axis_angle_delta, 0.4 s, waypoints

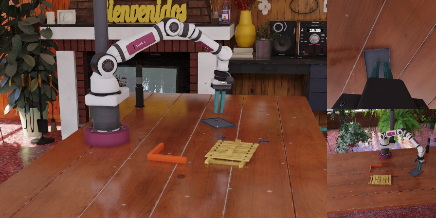R 392 338 51, -8 4 -100, 92 40 -6, 12. Camera 556 -1611 514, -20 95 -23, 98 20 -1

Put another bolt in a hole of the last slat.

position: 0.1 -0.1 -0.2; rotation: 0.07 0.02 1.00 41.6
